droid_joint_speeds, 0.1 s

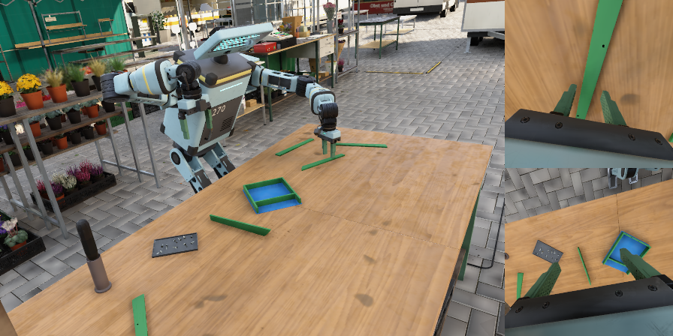R joints 32 108 12 112 113 -97 25, 377 -465 1076, 1 0 -100, 0 100 0, 110. L joints 106 19 -91 66 -99 81 -67, 608 128 794, 0 0 -100, -90 43 0, 46. Torso joints 393. Base. Camera 1301 -1356 1484, -56 72 -41, 81 58 -9

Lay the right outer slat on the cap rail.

[0.01, -0.01, -0.01, 0.00, 0.00, 0.00, 0.00, 0.00, -0.06, -0.07, -0.03, -0.04, -0.04, -0.06, 0.04, 0.59, 0.000, 0.000, 0.000, 0.00]
